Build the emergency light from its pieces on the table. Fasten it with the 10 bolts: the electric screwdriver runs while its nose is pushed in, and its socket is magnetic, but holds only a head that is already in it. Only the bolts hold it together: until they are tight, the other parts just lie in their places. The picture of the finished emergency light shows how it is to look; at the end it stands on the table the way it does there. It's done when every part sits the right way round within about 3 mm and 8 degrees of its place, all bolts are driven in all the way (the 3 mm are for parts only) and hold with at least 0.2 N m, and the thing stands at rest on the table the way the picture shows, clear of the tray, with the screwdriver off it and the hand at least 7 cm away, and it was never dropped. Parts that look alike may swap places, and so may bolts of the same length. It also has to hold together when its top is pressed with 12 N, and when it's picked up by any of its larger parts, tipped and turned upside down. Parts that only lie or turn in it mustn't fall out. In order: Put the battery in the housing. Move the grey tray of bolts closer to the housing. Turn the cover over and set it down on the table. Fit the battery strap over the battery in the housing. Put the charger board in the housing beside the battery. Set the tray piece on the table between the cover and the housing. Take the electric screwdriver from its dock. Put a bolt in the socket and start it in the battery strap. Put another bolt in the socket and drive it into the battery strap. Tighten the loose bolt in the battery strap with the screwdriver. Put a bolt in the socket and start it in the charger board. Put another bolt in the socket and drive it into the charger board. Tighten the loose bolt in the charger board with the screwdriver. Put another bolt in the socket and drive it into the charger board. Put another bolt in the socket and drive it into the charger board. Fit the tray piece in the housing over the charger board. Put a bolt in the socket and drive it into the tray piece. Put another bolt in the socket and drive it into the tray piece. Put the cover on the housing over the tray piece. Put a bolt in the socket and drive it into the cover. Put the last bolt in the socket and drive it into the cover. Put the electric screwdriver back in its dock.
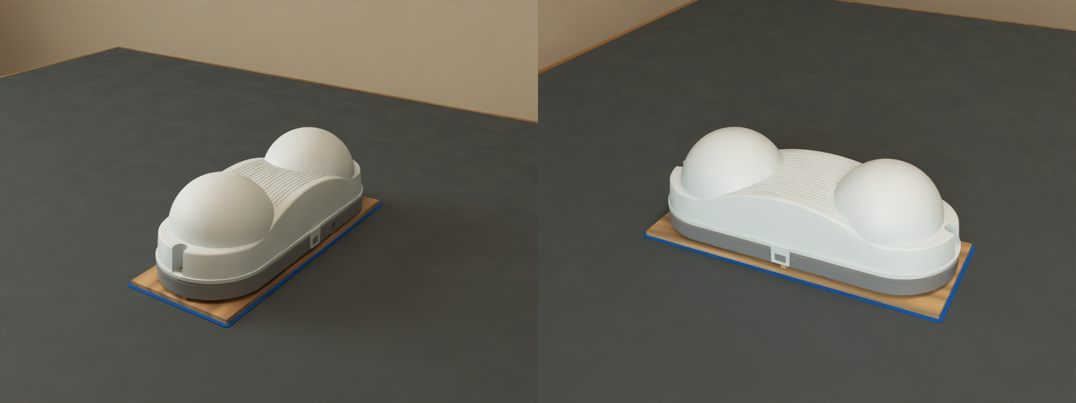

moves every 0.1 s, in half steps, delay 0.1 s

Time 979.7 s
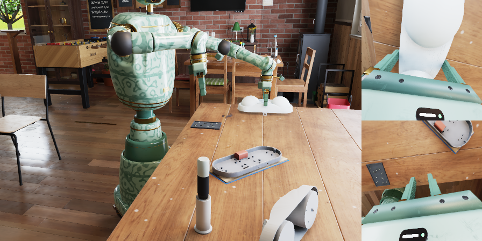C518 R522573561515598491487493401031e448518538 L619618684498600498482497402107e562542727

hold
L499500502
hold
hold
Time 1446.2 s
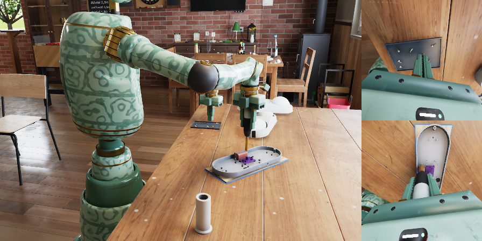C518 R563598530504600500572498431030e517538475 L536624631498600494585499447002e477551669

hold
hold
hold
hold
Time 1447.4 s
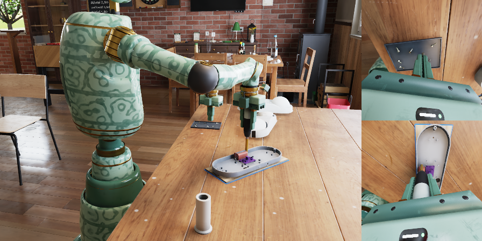C518 R563598530504600500573498431030e517538474 L536624631498600494585499447002e477551669

hold
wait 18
R501502496505500504500
R504494493509500505500
R498496501500500500500
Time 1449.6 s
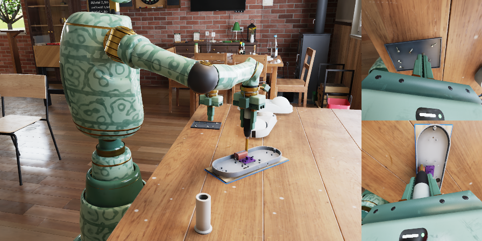C518 R563598529502600503573500431030e516538474 L536624631498600494585499447002e477551669

R490498514488500490500
R492492512491500493500
R502486501503500503500
R503484497
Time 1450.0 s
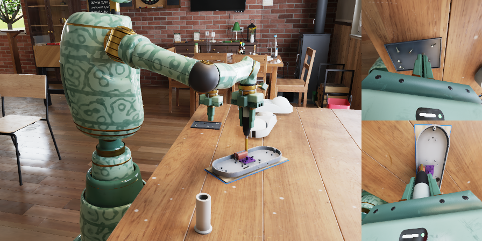C518 R562597530505600498573495431030e517537475 L536624632497600494585499447002e477551669

R499490496504500501500 L498498499
R498496499
hold
hold
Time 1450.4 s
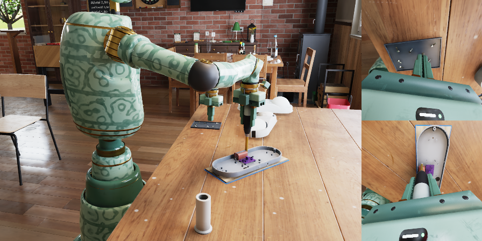C518 R563595530503600501573498431030e517537474 L536624631498600494585499447002e477551669

hold
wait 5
R500494500
R498488499
R497476497
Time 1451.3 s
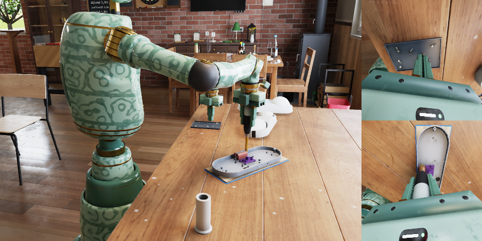C518 R563595530503600501573498431030e517537474 L536624631497600494585499447002e477551669

R493464494
R481462486
R463466475
R452478470
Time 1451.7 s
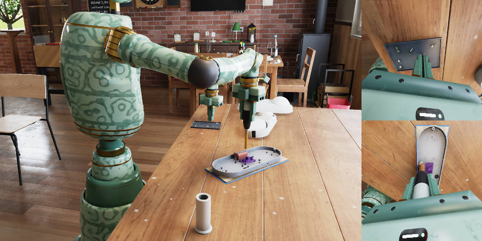C518 R561589529504600501573498431030e516534472 L536624631497600494585499447002e477551669

R450492469
R463504477
R479508486
R491506495
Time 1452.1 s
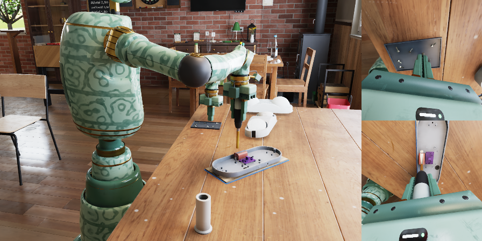C518 R552587523504600501573498431030e510531464 L536624631498600494585499447002e477551669

hold
hold
R498498499
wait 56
R498502499
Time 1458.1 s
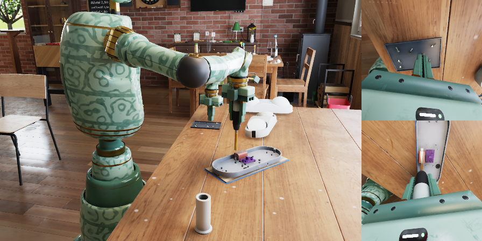C518 R551588522503600501573498431030e509532463 L536624631497600494585499447002e477551669

R498510499
R498516499
R498522499
R498522499
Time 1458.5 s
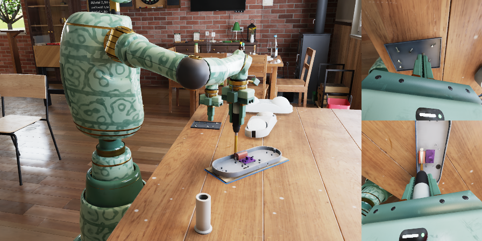C518 R551591522503600501573498431030e509532463 L536624631497600494585499447002e477551669

R498518499
R498512499
R500506500
R500502500
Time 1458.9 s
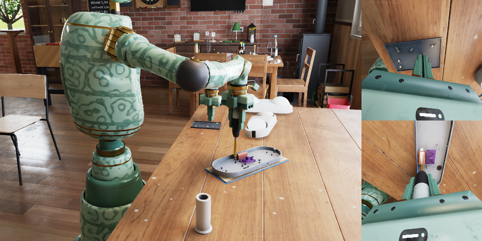C518 R551595522503600501573498431030e509534463 L536624631497600494585499447002e477551669

R498502499
R500502500
hold
hold
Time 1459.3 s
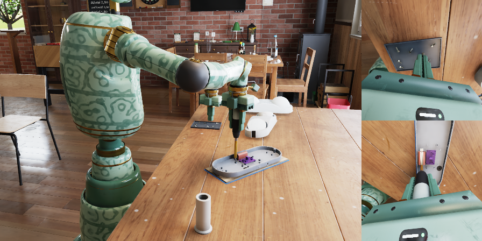C518 R551596522503600501573498431030e509535463 L536624631498600494585499447002e477551669

R499502502
R498502501
R498504499
hold
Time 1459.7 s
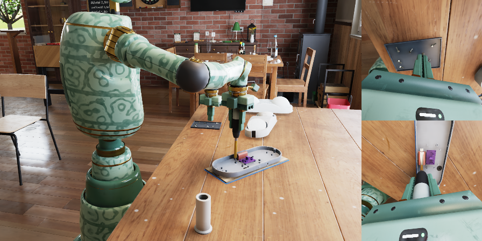C518 R551596522504600500573498431030e509535464 L536624631498600494585499447002e477551669

R498504499
R498506499
R498508499
hold
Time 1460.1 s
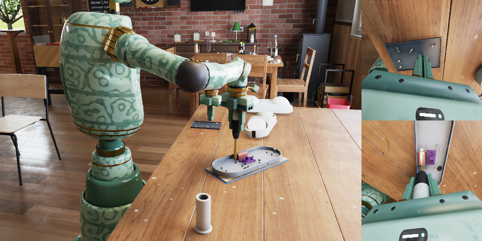C518 R551597522504600501573498431030e509535463 L536624631498600494585499447002e477551669

hold
hold
R500506500
R500508500
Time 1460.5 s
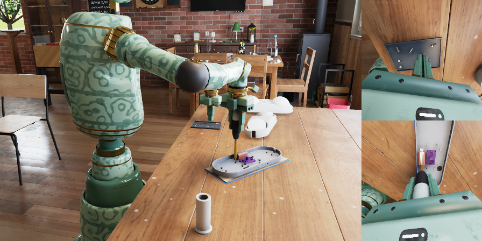C518 R551597522504600501573498431030e509535463 L536624631498600494585499447002e477551669

R500508500
R500508500
hold
R498508499
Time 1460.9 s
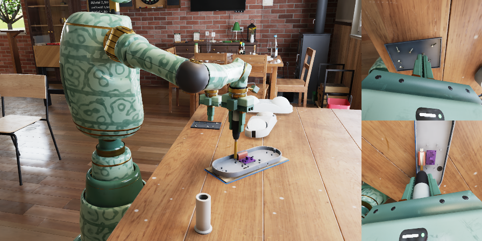C518 R551598522503600500573498431030e509535464 L536624631498600494585499447002e477551669

hold
hold
R498508499
hold
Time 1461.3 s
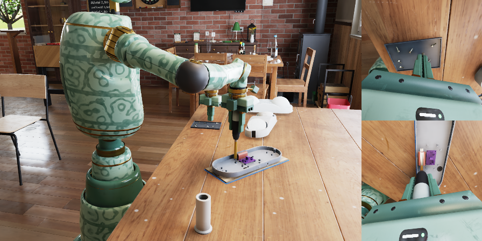C518 R551598522504600501573498431030e509536463 L536624631498600494585499447002e477551669

hold
hold
R498508499
hold
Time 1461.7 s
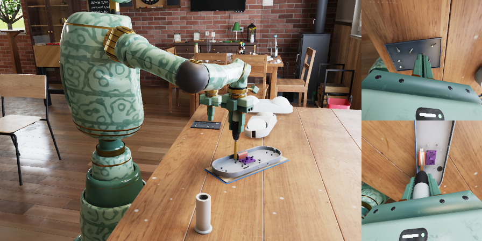C518 R551598522504600501573498431030e509536463 L536624631498600494585499447002e477551669

R500510500
hold
hold
hold
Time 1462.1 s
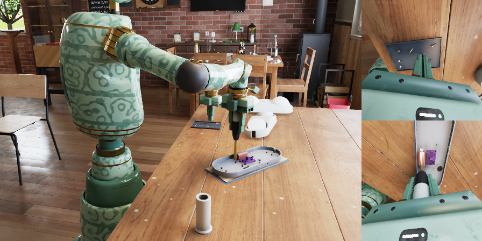C518 R551598522503600501573498431030e509536464 L536624631498600494585499447002e477551669

R498510499
hold
R498510499
hold
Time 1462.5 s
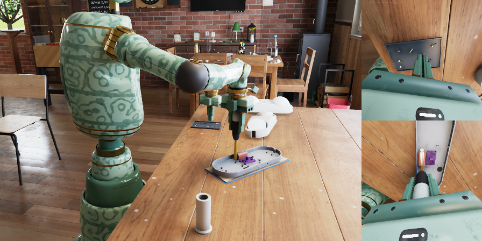C518 R551598522504600501573497431030e509536463 L536624631498600494585499447002e477551669

hold
hold
hold
hold
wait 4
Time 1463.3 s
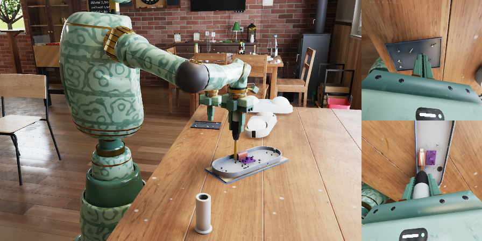C518 R551598522504600501573497431030e509536463 L536624631498600494585499447002e477551669

hold
hold
hold
hold
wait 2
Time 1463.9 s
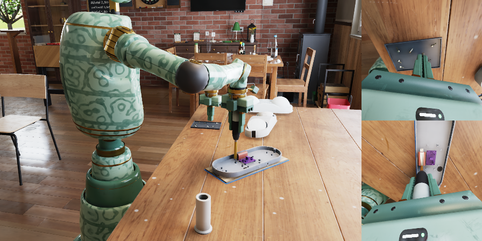C518 R551598522504600501573497431030e509536463 L536624631498600494585499447002e477551669

hold
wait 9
R498504499
R500494500
R500490500
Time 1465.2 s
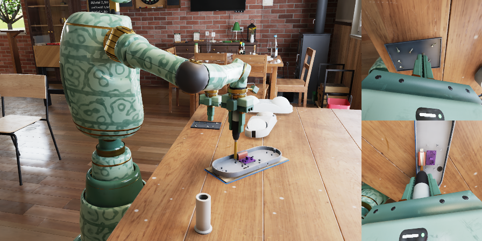C518 R551597522504600501573498431030e509535463 L536624631498600494585499447002e477551669

R498492499
R498492501
R499496502
hold
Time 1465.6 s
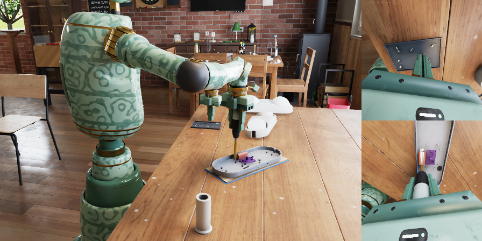C518 R551596522503600501573498431030e509535463 L536624631498600494585499447002e477551669

R500500500
R498500499
hold
R496498499
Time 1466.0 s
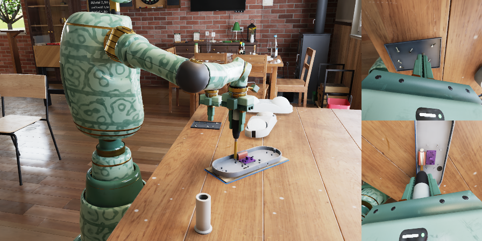C518 R551597522504600501573498431030e509535463 L536624631498600494585499447002e477550669

R497498497
R499498498
hold
R500500500
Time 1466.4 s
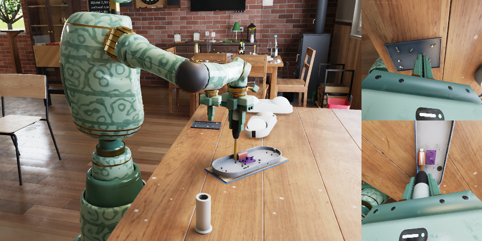C518 R551597522504600501573498431030e509535463 L536624631498600494585499447002e477551669

hold
R499500502
R498502501
R498504499
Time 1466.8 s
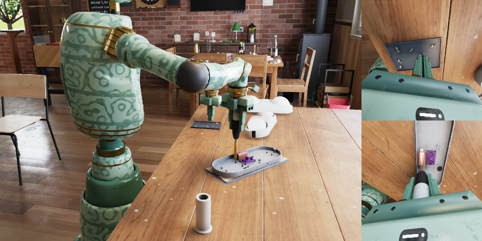C518 R551597522504600501573498431030e509535463 L536624631498600494585499447002e477551669

R498506499
hold
R498506499
R498506499
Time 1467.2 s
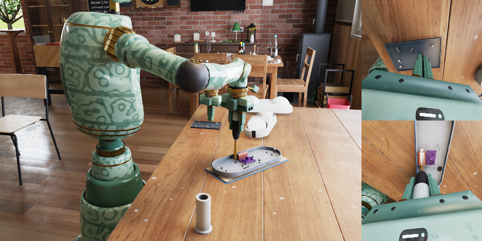C518 R551597522504600501573498431030e509535463 L536624631498600494585499447002e477551669

R498508499
hold
R500508500
hold
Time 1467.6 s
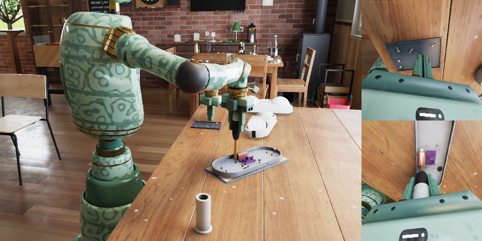C518 R551598522504600501573498431030e509536463 L536624631498600494585499447002e477551669

hold
R498508499
R500508500
R500508500
hold
R499508498
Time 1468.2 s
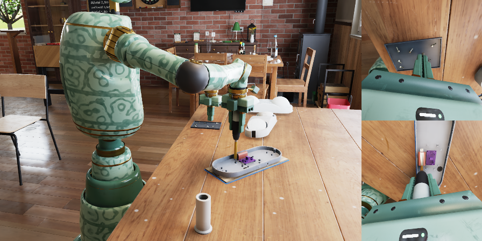C518 R551598522503600501573498431030e509536464 L536624631498600494585499447002e477551669

hold
R498510499
hold
hold
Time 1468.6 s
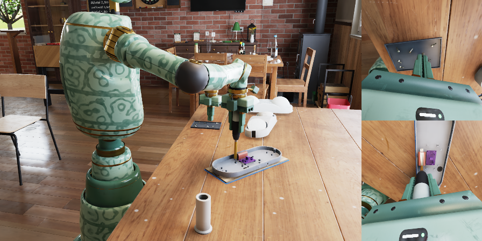C518 R551598522504600501573498431030e509536463 L536624631498600494585499447002e477551669

hold
hold
hold
hold
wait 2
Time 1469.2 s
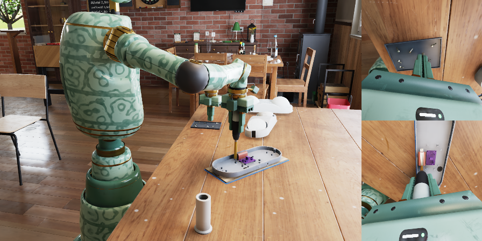C518 R551598522504600501573498431030e509536464 L536624631498600494585499447002e477551669

hold
hold
hold
hold
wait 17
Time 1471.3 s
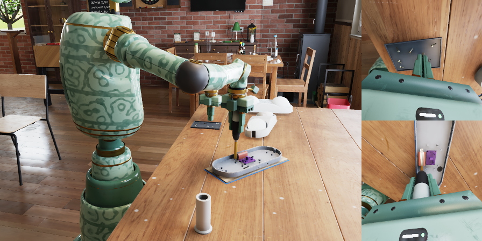C518 R551598522504600501573498431030e509536464 L536624631498600494585499447002e477551669

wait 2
R498506499
R498496499
R498490499
R498490499
hold
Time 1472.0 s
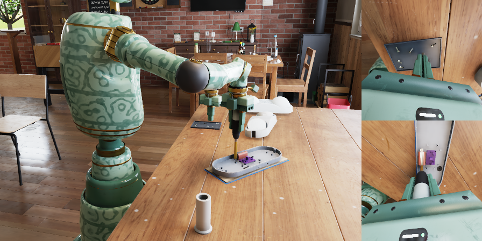C518 R551597522504600501573498431030e509535463 L536624631497600494585499447002e477551669

hold
R498498501
R496500499
R497500497
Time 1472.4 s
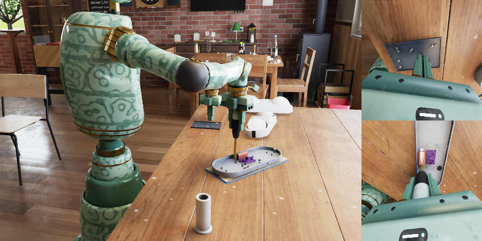C518 R551596522503600501573498431030e509535463 L536624631498600494585499447002e477550669

R501500496
hold
R502500501
R501500502
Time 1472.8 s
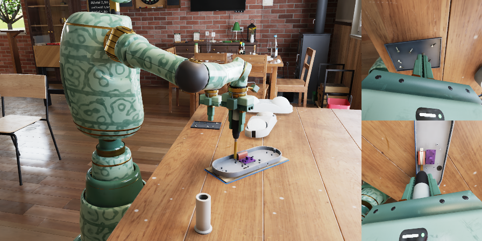C518 R551597521503600501573498431030e509535463 L536624631498600494585499447002e477550669

hold
R499500504
R497502503
R496502501
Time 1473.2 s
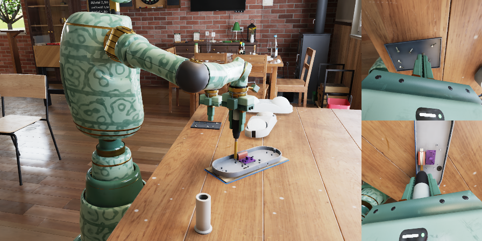C518 R551597522503600501573498431030e509535463 L536624631498600494585499447002e477551669

hold
R497500497
hold
R499500498
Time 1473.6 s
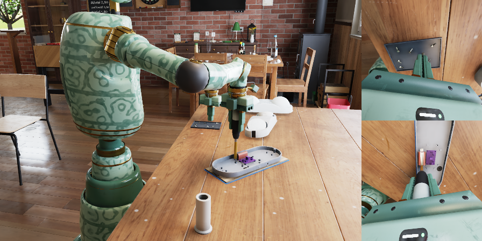C518 R551597522504600501573498431030e509535463 L536624631498600494585499447002e477551669

R500502500
R500504500
R500506500
hold
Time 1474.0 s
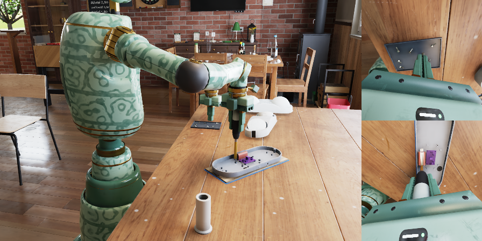C518 R551597522504600501573498431030e509535463 L536624631498600494585499447002e477551669

R498506499
R498506499
R498508499
hold
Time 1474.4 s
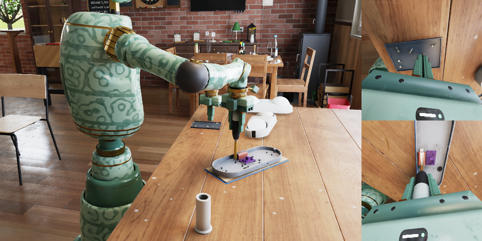C518 R551598522504600501573498432030e509536463 L536624631498600494585499447002e477551669

hold
R500506500499502502500
R500508500
hold
